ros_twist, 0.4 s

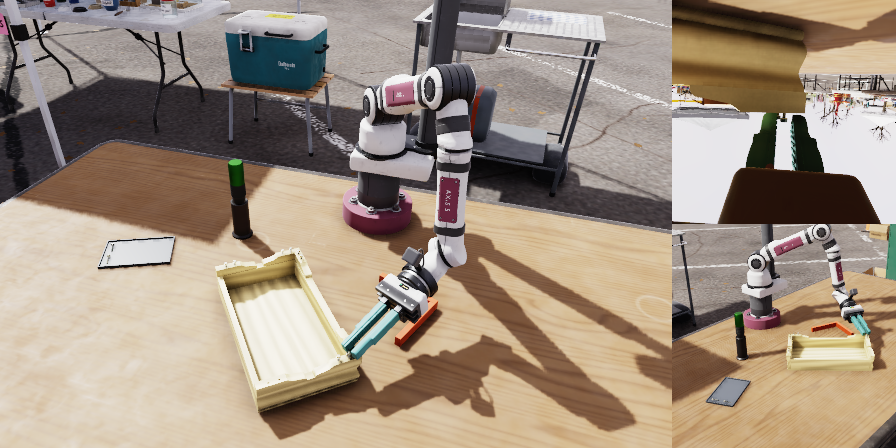R 500 76 76, 83 -47 -30, 50 87 3, 11. Camera 1044 201 688, -79 -23 -56, -29 96 2

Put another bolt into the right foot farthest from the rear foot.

twist: {linear: {x: -0.006, y: -0.018, z: 0.041}, angular: {x: -0.02, y: 0.02, z: -0.11}}
gripper: {position: 0.011}
